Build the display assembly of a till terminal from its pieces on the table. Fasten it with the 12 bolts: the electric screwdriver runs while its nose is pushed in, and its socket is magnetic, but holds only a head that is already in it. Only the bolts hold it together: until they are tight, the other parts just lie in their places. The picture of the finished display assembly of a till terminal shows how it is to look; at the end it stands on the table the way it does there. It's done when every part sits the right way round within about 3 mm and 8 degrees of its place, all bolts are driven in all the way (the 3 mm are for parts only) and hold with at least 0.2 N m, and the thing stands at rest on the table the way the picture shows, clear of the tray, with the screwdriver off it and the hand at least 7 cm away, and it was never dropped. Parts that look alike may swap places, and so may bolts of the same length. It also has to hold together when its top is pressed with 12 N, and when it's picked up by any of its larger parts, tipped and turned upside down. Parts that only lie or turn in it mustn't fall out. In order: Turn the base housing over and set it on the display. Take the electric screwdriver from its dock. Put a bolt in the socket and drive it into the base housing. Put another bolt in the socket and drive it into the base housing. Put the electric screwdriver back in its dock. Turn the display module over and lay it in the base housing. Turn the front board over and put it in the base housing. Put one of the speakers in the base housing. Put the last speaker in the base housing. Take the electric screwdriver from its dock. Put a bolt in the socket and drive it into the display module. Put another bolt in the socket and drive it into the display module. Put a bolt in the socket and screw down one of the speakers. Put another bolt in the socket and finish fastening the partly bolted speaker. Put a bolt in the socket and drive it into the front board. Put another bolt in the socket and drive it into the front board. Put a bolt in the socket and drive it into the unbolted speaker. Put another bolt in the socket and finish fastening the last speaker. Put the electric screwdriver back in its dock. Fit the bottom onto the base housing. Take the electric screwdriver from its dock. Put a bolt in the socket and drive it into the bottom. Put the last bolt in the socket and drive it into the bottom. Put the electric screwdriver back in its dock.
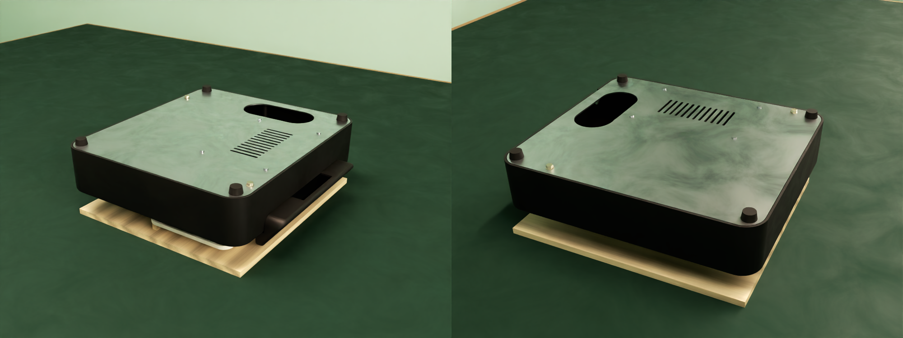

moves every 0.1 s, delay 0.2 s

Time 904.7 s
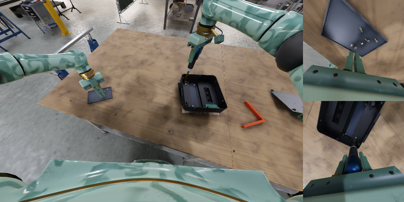C558 R556585367500600500418500443035e586533301 L429626337527591468577500564007e391543294 E503558

hold
R500505500
R500505500
hold
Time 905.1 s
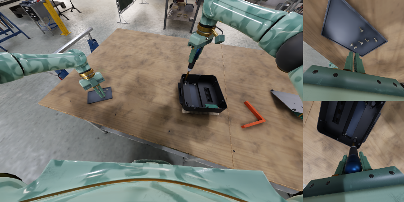C558 R556586367500600500418500443035e587533301 L429626337527591468577500564007e391543294 E503558

hold
R500506499
hold
hold
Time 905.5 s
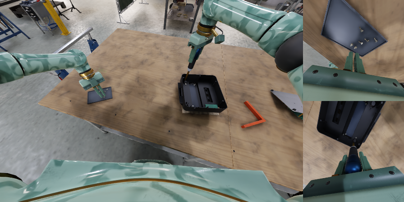C558 R556586367500600500418499443035e586533301 L429626337527591468577500564007e391543294 E503558

hold
hold
hold
hold
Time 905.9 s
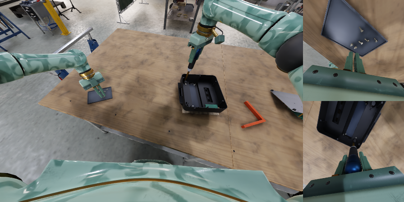C558 R556586367500600500418500443035e587533301 L429626337527591468577500564007e391543294 E503558

hold
R500506500
hold
hold
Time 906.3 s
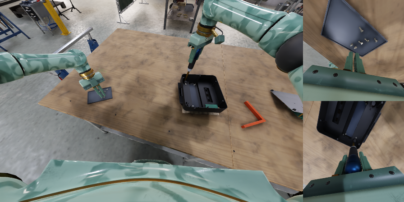C558 R556586367500600500418500443035e587533301 L429626337527591468577500564007e391543294 E503558

hold
hold
hold
hold
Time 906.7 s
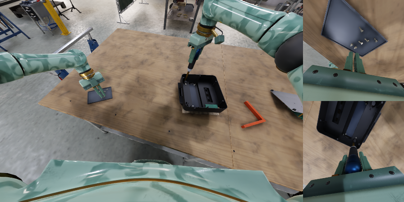C558 R556586367500600500418499443035e586533301 L429626337527591468577500564007e391543295 E503558

hold
R500506499
hold
hold
